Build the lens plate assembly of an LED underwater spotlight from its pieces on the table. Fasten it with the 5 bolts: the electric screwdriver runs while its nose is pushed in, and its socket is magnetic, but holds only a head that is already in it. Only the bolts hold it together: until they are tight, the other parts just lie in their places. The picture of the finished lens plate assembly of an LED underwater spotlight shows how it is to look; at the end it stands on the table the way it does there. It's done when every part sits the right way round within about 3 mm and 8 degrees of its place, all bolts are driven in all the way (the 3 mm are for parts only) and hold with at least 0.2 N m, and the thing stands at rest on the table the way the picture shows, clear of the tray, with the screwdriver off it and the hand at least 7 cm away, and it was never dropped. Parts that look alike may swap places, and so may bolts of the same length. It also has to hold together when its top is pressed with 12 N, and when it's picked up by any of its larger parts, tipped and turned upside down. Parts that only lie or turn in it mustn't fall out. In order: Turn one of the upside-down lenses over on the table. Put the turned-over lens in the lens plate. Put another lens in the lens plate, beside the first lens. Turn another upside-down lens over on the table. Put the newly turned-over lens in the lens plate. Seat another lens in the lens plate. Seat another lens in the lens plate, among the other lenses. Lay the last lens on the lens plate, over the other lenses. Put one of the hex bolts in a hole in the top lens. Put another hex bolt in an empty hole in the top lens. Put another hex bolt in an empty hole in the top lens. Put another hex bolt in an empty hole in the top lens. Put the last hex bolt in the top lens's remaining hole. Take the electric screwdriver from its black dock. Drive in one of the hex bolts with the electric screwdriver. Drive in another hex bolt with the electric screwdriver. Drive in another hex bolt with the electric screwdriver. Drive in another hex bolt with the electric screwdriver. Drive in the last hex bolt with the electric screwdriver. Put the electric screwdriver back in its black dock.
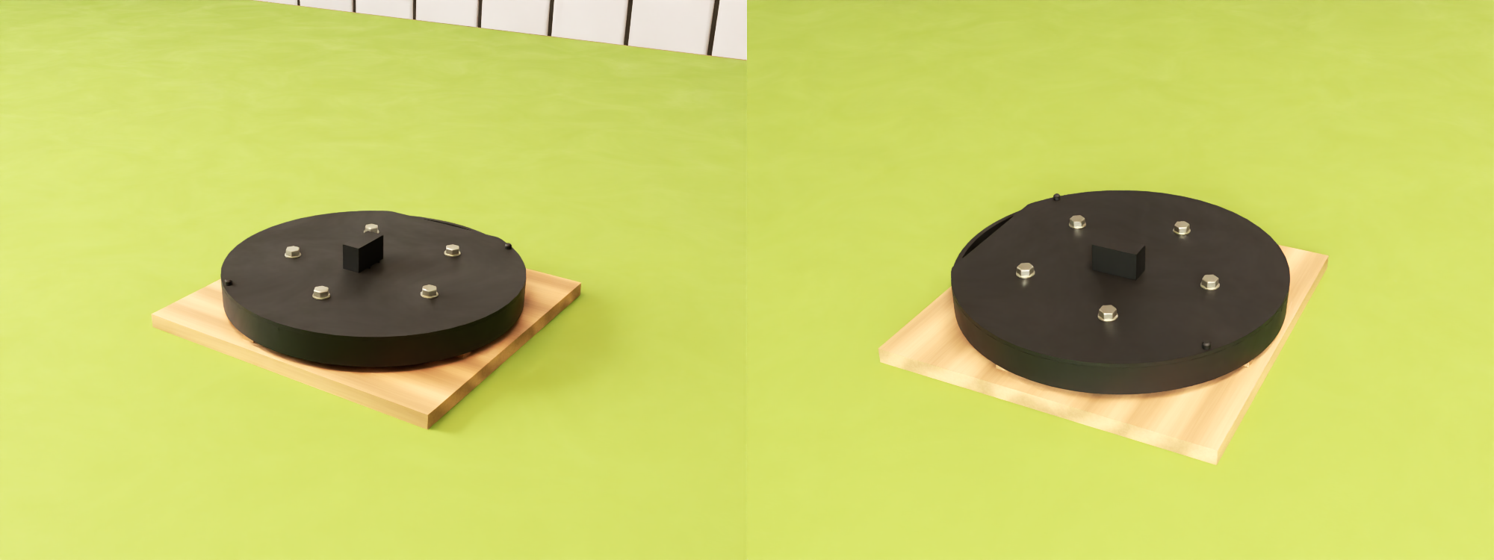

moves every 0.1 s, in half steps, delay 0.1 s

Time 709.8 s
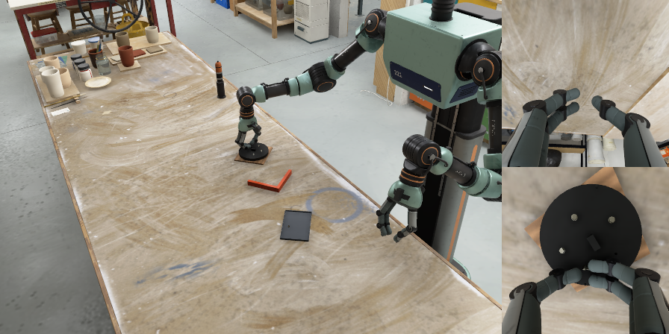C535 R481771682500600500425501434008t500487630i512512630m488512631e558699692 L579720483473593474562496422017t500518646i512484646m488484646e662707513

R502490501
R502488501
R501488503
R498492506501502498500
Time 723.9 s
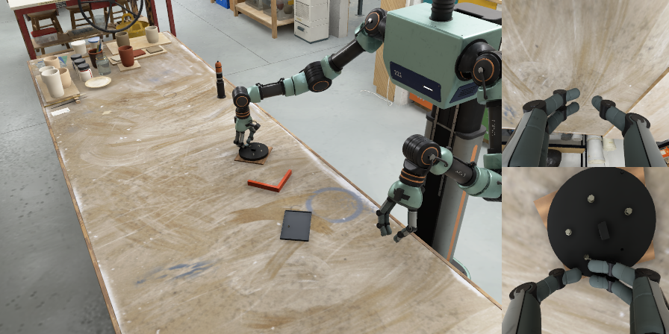C535 R477771684503600504442505419008t500487629i512512630m488512631e554697688 L579720483473593474562496422017t500518646i512484646m488484646e662707513

hold
R502498501
hold
hold
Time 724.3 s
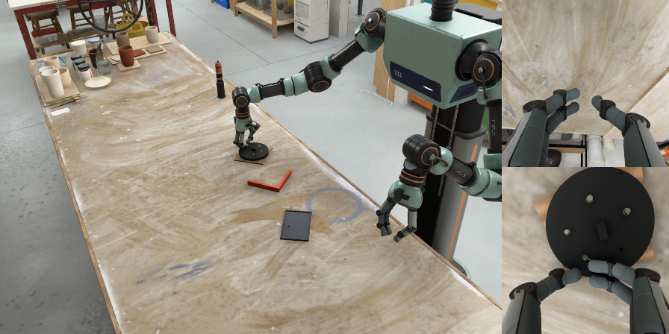C535 R477771684503600504442505419008t500487629i512512630m488512631e554697688 L579720483473593474562496422017t500518646i512484646m488484646e662707513

R499496502
hold
R499494502
R500492500
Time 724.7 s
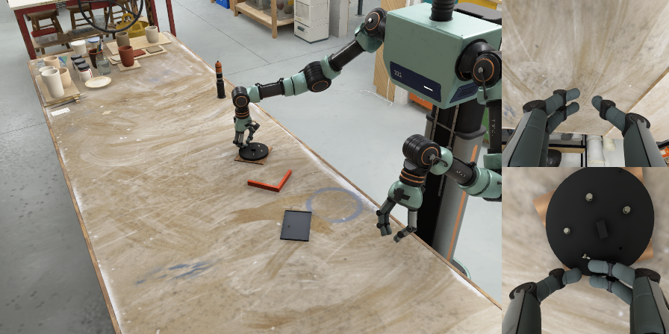C535 R477771684503600504442505419008t500487629i512512630m488512631e553697688 L579720483473593474562496422017t500518646i512484646m488484646e662707513

R500488500
R503486499
R504488499
R503492499
